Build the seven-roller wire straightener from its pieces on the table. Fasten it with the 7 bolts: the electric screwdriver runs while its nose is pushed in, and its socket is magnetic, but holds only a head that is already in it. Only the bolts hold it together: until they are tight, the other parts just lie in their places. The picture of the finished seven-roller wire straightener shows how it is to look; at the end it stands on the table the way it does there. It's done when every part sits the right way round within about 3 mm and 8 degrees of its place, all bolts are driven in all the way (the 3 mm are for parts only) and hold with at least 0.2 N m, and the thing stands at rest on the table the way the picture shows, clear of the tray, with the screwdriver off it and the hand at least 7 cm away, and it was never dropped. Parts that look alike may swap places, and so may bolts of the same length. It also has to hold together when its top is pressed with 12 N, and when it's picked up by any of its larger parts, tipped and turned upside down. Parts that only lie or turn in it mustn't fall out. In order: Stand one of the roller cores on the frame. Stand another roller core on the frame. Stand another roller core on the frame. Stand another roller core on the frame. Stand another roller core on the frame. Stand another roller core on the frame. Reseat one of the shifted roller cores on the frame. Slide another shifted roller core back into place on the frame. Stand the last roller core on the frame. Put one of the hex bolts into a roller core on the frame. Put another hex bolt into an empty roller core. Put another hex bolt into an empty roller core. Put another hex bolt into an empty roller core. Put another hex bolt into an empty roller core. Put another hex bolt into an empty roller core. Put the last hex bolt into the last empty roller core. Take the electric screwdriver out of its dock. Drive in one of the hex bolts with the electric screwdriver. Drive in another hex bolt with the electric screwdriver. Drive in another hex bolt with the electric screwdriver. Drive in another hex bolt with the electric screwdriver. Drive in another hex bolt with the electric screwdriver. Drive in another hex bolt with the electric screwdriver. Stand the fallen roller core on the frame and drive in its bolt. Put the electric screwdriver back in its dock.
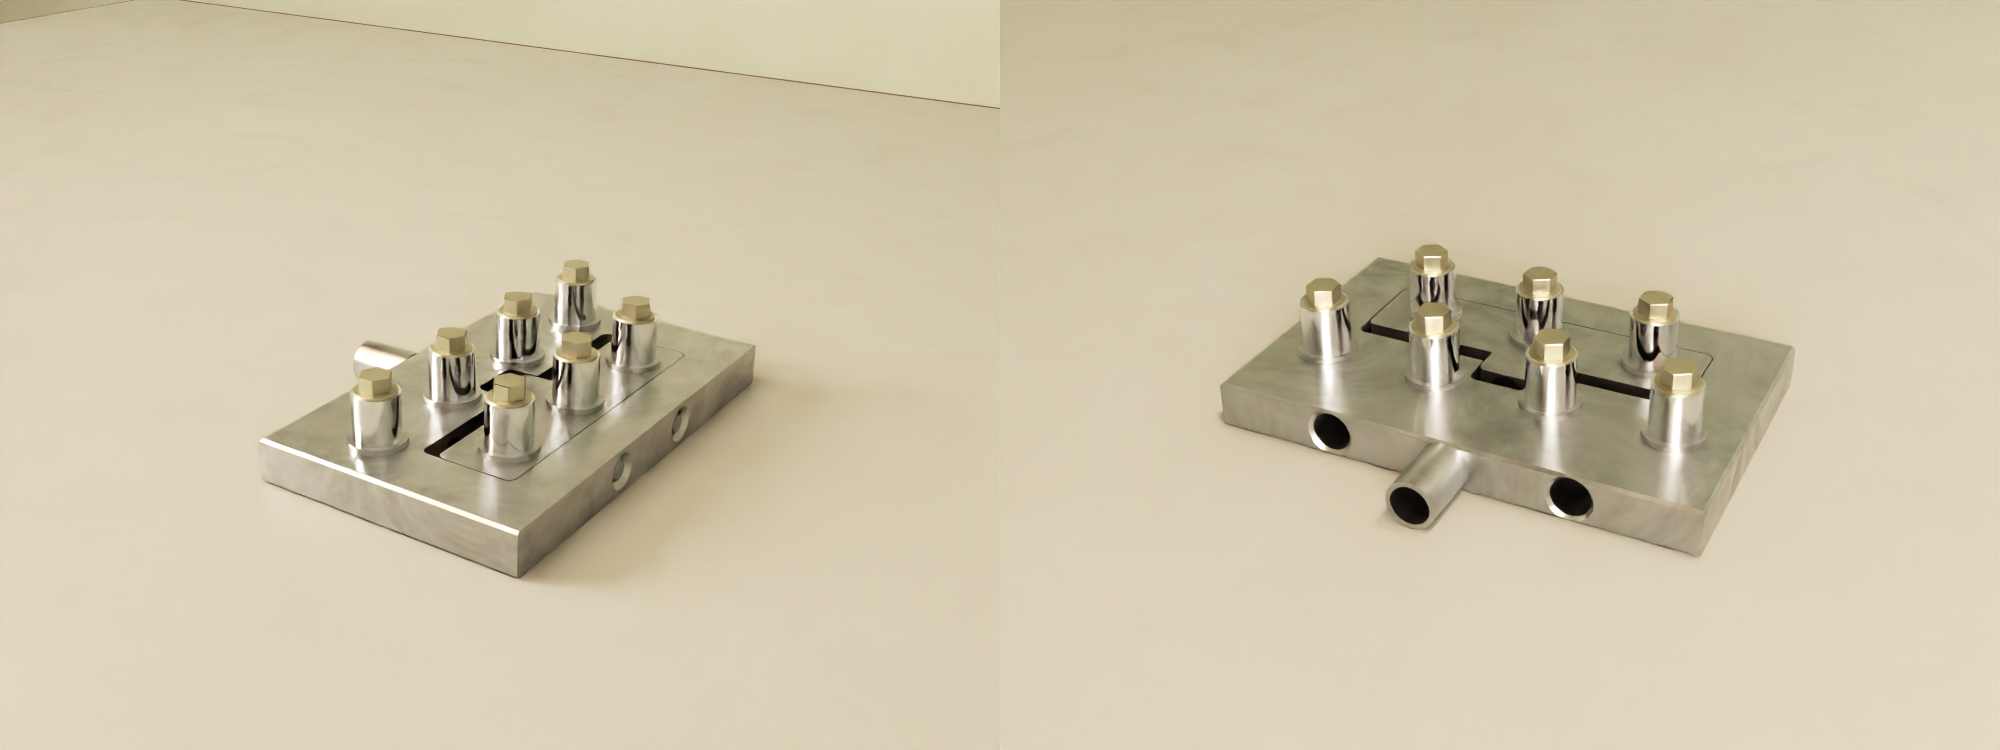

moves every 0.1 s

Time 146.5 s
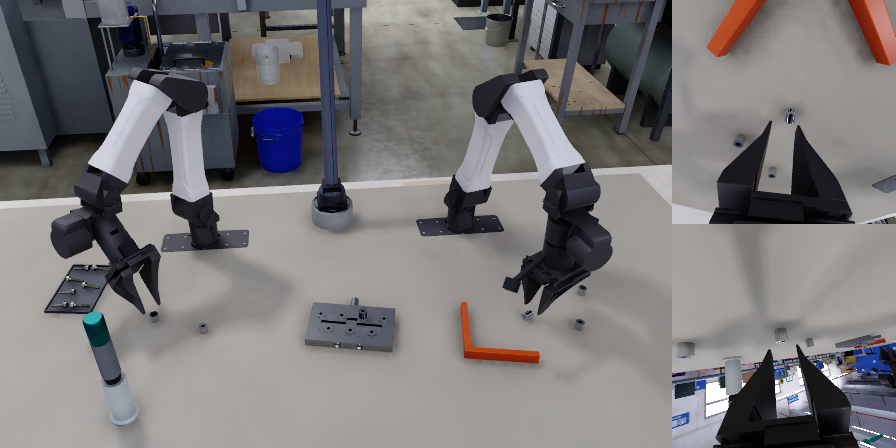C535 R408705470557566452565499576031 L592704468510599505449501586031

L494498504499530510500
L494498503498531510500
L494499503497532510500
L495499502496532510500
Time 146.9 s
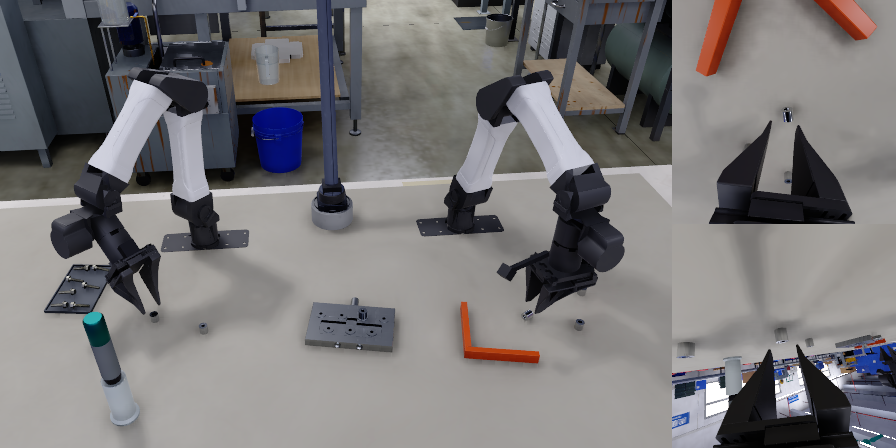C535 R408705470557566452565499576031 L592704468503600502472499596031

L495498502495532510500
L496498501494532510500
L496498501494532509500
L496498501493532509500
